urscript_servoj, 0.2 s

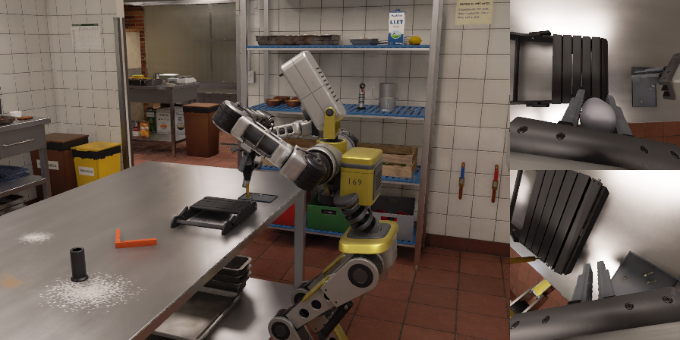R joints 102 56 -104 106 -66 62 2, 443 -157 76, 4 47 -88, 67 -67 -33, 10. L joints 126 16 -99 115 -84 74 -91, 381 -20 187, 42 -10 -90, -17 -99 3, 34. Torso joints 262. Base. Camera -442 1716 653, 40 -89 -24, -91 -41 -1
servoj([1.7772, 0.9756, -1.8195, 1.8469, -1.1579, 1.0739, 0.0287]) # right
rq_move(232) # right
servoj([2.1944, 0.2803, -1.7278, 2.0019, -1.4644, 1.2979, -1.5805]) # left
rq_move(175) # left
set_torso([0.262])
set_base([0.000, 0.000, 0.0000])

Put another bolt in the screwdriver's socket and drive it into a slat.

servoj([1.9238, 0.9028, -1.9566, 1.8787, -1.2688, 1.1741, 0.4713]) # right
servoj([2.2091, 0.2430, -1.7207, 1.9947, -1.4402, 1.3285, -1.5694]) # left
rq_move(198) # left
set_torso([0.261])
set_base([0.000, 0.000, 0.0002])
